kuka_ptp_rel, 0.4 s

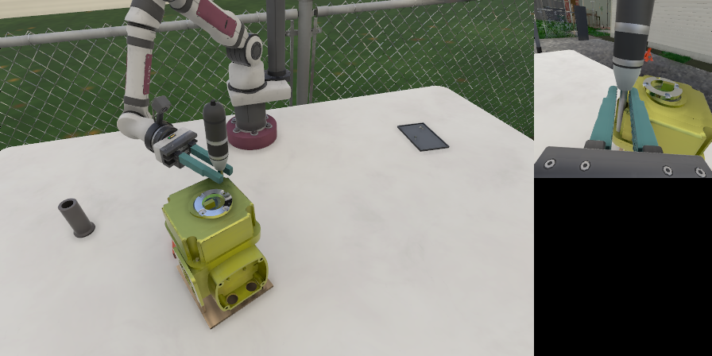R joints 49 45 110 54 100 -6, 425 -125 205, 73 67 -14, 68 -74 0, 17. Camera 866 -125 561, -74 15 -65, 22 97 -4

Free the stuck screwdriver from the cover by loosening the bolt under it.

PTP_REL {A1 -2.06, A2 -5.71, A3 16.43, A4 22.72, A5 -6.33, A6 -8.71}
